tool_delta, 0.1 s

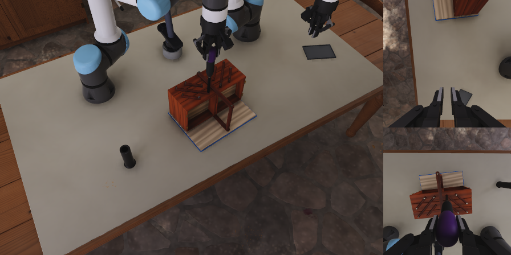R 69 735 791, 0 100 0, -87 0 -50, 34. L 480 796 980, 0 100 1, -49 0 87, 14. Camera 1119, 0 83 55, 100 0 0

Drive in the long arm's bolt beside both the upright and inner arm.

R500500503500500500490 L500500500
